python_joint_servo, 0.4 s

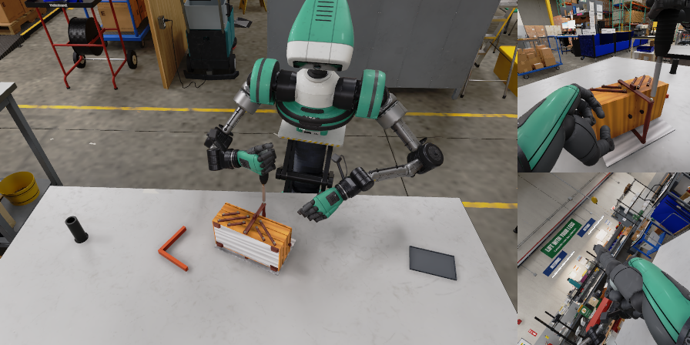R joints 43 30 -17 101 131 -60 30, 469 -51 385, -58 79 21, 81 56 14, 0, tips 68 94 80, 22 33 66, 5 30 59, -11 28 54, -27 33 65. L joints 44 51 -42 118 67 -37 35, 511 36 162, 2 -67 -74, -90 32 -31, 5, tips 17 -33 107, 18 -62 108, 6 -44 74, -10 -41 66, -21 -39 59. Torso joints 204. Base. Camera 1273 101 1053, -70 -19 -69, -26 97 -1
right.servo_j([0.759, 0.530, -0.304, 1.765, 2.293, -1.055, 0.517])
right.gripper.move(0.000)
right.move_thumb(0.068, 0.094, 0.080)
right.move_index(0.022, 0.033, 0.066)
right.move_middle(0.005, 0.030, 0.059)
right.move_ring(-0.011, 0.028, 0.054)
right.move_little(-0.027, 0.033, 0.065)
left.servo_j([0.771, 0.896, -0.738, 2.057, 1.168, -0.650, 0.607])
left.gripper.move(0.005)
left.move_thumb(0.017, -0.033, 0.107)
left.move_index(0.018, -0.062, 0.108)
left.move_middle(0.006, -0.044, 0.074)
left.move_ring(-0.010, -0.041, 0.066)
left.move_little(-0.021, -0.039, 0.059)
torso.move(0.204)
base.move(0.000, 0.000, 0.000)

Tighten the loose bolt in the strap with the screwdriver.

right.servo_j([0.751, 0.527, -0.304, 1.756, 2.291, -1.065, 0.500])
right.move_thumb(0.064, 0.096, 0.080)
right.move_index(0.022, 0.034, 0.062)
right.move_middle(0.005, 0.033, 0.057)
right.move_ring(-0.011, 0.029, 0.050)
right.move_little(-0.027, 0.034, 0.061)
left.servo_j([0.771, 0.897, -0.738, 2.058, 1.168, -0.650, 0.608])
left.move_index(0.018, -0.061, 0.108)
